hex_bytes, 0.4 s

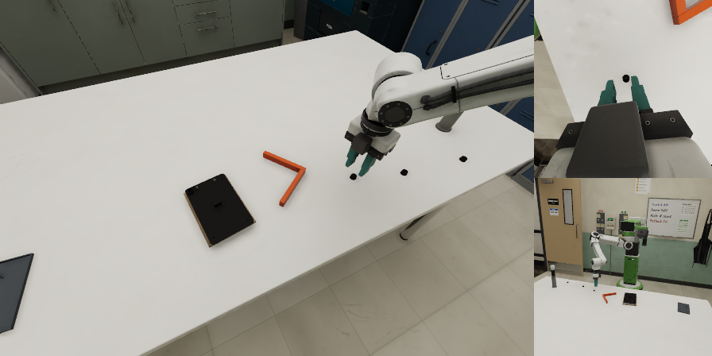R 226 444 386, 0 100 0, -65 0 76, 30. Base. Head -25 52. Camera 512, 0 79 62, 100 0 0

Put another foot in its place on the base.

7A582398F800800800A70800800800800800
